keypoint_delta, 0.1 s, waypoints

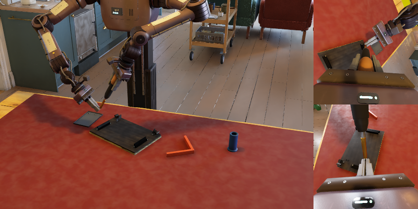R -300 868 1632, 67 71 -21, -30 0 -95, 2. L -213 728 1603, -48 87 14, -42 -37 83, 34. Base. Camera 1007, 0 46 89, 100 1 0

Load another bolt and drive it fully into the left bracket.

R499501500499500495502500503 L499500500513512471485487528 B500500500
